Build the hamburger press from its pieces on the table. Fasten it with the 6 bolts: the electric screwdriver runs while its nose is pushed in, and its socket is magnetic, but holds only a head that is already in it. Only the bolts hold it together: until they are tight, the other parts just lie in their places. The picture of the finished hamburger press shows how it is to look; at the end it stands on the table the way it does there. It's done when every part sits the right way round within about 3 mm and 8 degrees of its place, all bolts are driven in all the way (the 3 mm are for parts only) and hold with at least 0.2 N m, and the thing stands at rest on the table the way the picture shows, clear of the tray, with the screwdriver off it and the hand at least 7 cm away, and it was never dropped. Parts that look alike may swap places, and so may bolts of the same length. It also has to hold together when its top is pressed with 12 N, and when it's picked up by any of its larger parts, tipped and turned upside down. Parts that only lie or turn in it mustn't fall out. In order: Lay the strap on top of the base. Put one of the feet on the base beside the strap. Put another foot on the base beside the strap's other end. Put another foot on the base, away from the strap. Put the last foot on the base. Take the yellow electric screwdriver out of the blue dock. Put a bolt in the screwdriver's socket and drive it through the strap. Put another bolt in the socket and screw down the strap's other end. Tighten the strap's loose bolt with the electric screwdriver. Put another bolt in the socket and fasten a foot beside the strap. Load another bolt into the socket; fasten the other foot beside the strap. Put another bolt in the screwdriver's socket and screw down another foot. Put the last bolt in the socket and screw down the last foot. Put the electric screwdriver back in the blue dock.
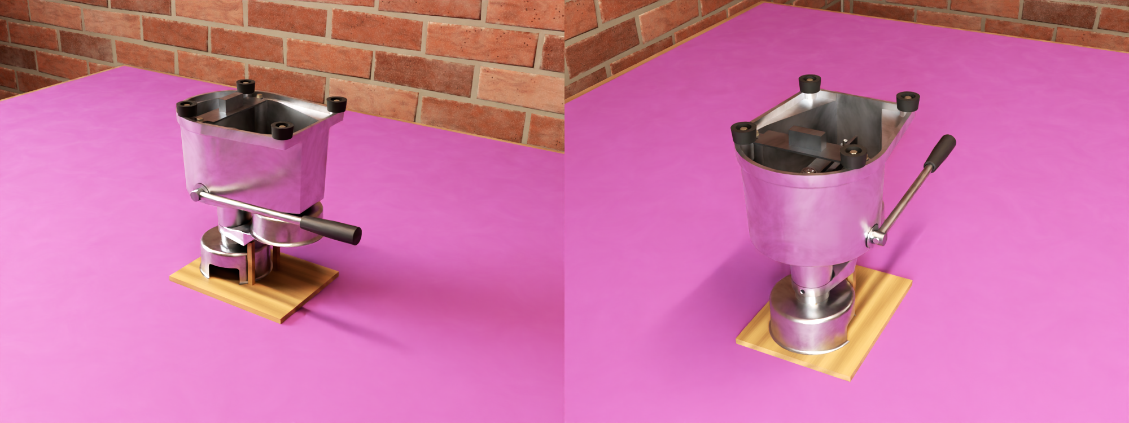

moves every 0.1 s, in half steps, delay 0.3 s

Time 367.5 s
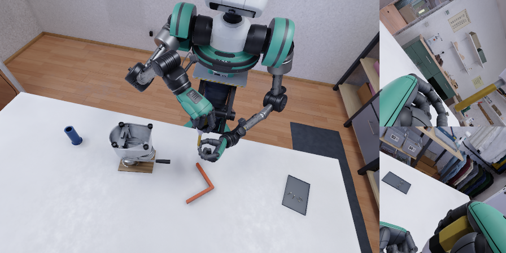C553 R518630352511599487579484440026t515523624i524565625m506564625r490543556l478542551e457642421 L516666352402481497496503600000t517459605i519447607m507455563r490457556l478458551e622685437

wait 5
Lt501496498
hold
hold
hold
Rt502529490
hold
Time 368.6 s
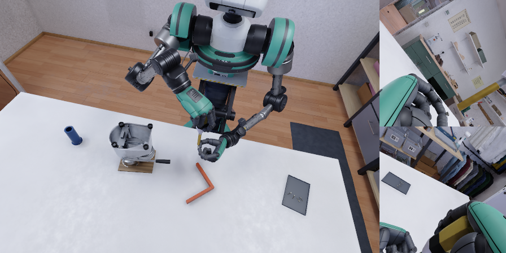C553 R518629352511599487579484440026t515523624i524565625m506564625r490543556l478542551e457641421 L516666352402481497496503600000t518459605i519447607m507455563r490457556l478458551e622685437

hold
Rt503528491
hold
hold
hold
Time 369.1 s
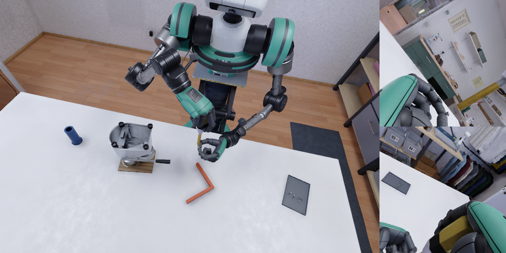C553 R518629352511599487579484440026t514523624i524565625m506564625r490543556l478542551e457641421 L516666352402481497496503600000t518459605i519447607m507455563r490457556l478458551e622685437

R501502503
R501506503
R501510503
R501512503
R500514500
R500514500
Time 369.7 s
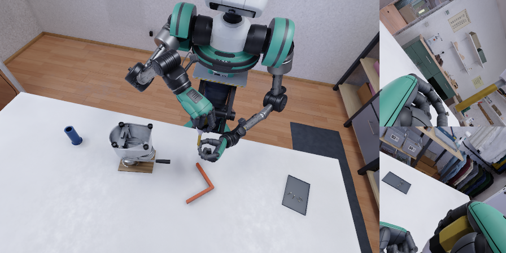C553 R518630352511599487579484440026t514523624i524565625m506564625r490543556l478542551e457642421 L517666352402481497496503600000t518459605i519447607m507455563r490457556l478458551e622685437

hold
Rt504529490
hold
hold
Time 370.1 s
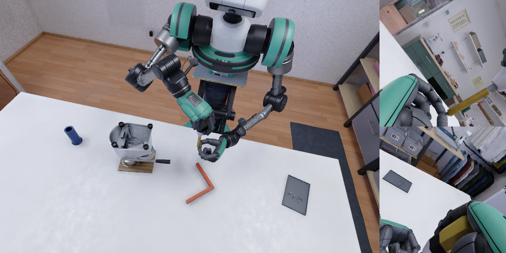C553 R518634352510599487579484440026t514523624i524565625m506564625r490543556l478542551e457644422 L516666352402481497496503600000t518459605i519447607m507455563r490457556l478458551e622685437

Rt504528491
hold
Li501505496
R500494500
